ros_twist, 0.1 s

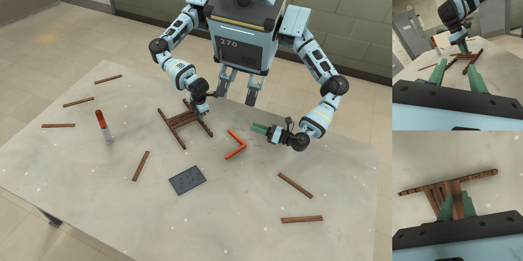R 484 -47 91, -13 -4 -99, 59 80 -11, 20. L 509 239 165, 0 -100 -1, -86 0 -50, 46. Base. Camera 1371 359 1118, -58 -28 -76, -43 90 0

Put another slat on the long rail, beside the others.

right_twist: {linear: {x: 0.000, y: -0.046, z: -0.075}, angular: {x: -0.30, y: -0.03, z: 0.11}}
right_gripper: {position: 0.000}
left_twist: {linear: {x: 0.002, y: 0.017, z: 0.007}, angular: {x: 0.00, y: 0.00, z: 0.00}}
left_gripper: {position: 0.046}
cmd_vel: {linear: {x: 0.000, y: 0.000}, angular: {z: 0.00}}
